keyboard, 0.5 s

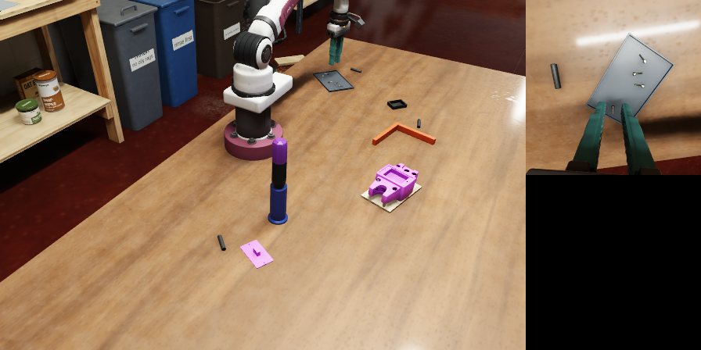R 259 701 1598, -2 100 0, -72 -1 -69, 22. Camera 1528, 0 61 79, 100 0 0

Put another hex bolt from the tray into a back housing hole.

> a8 f26 w8 q3 l1
